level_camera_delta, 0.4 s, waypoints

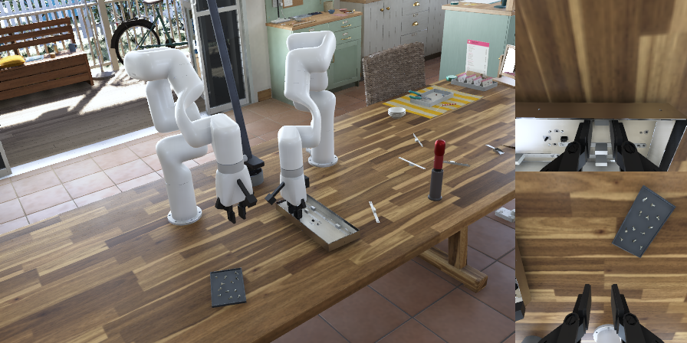R -127 749 1197, 0 100 0, -83 0 -55, 27. L 55 886 1399, 2 100 -1, -50 1 87, 24. Camera 920, -4 46 89, 100 8 0

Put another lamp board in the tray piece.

R500500500 L500457501500500500500
